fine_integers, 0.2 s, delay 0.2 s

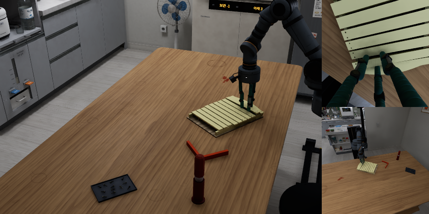R 440 42 48, -5 3 -100, 100 -5 -5, 35. Base. Camera 183 1660 945, 35 -80 -49, -92 -39 -2
43962,4226,4806,-22308,-21279,213,3539,0,0,0

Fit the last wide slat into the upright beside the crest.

43981,4443,4697,-22260,-21258,227,3059,0,2,0
